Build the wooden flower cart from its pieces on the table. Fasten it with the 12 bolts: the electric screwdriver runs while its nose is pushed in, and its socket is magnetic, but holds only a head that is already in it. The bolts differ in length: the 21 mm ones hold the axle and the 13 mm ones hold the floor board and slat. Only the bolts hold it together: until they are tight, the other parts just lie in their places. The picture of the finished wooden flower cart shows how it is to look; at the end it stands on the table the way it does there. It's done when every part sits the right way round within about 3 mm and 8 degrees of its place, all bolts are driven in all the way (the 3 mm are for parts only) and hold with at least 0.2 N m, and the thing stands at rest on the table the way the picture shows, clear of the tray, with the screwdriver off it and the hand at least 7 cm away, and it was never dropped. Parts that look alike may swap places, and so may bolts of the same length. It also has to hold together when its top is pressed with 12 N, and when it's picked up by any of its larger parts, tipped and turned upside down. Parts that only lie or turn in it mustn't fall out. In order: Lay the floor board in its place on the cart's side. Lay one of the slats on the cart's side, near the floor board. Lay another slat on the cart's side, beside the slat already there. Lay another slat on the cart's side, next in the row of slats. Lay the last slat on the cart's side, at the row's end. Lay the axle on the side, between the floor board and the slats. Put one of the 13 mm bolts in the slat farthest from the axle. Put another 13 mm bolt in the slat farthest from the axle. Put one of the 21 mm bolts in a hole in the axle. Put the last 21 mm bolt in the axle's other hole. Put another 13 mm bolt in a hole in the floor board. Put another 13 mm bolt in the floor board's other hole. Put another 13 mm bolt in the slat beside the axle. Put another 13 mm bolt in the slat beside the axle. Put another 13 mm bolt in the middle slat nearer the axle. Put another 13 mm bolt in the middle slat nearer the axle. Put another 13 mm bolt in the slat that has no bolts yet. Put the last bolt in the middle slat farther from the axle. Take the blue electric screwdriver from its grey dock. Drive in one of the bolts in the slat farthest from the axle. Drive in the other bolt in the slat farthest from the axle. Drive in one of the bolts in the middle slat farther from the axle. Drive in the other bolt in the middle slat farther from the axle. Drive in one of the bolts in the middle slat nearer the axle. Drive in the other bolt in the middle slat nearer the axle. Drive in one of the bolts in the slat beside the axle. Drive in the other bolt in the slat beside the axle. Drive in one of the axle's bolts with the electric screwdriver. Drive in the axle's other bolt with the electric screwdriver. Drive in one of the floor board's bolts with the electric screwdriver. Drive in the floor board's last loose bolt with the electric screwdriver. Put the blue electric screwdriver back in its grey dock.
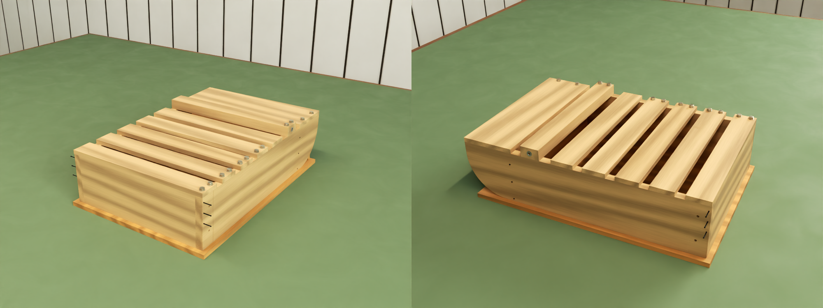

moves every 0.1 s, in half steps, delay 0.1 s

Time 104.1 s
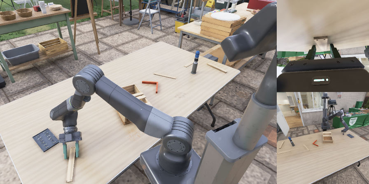C537 R411719394513562423598500517048e449606410

hold
R502498499501500502460
R503498500501500502490
R503498500500500500490
R503498500500500500490
R502498499
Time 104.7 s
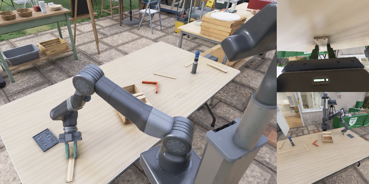C537 R411719394513563423598500517027e449606410

hold
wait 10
R502496499
R504490499
R506478501
R505464504503502500500
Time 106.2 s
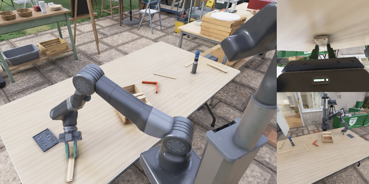C537 R411718393513563423599500517027e450605409

R510450510508504501500
R518438517511508502500
R524426525517512502500
R528418534524518502500
R534414542528520501500
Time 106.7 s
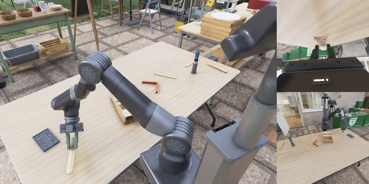C537 R415703398506571430600501510027e458590408

R542418549530522500500
R547424552530522500500
R551430554530522497500
R555434556529522495500
R556436558531524494500
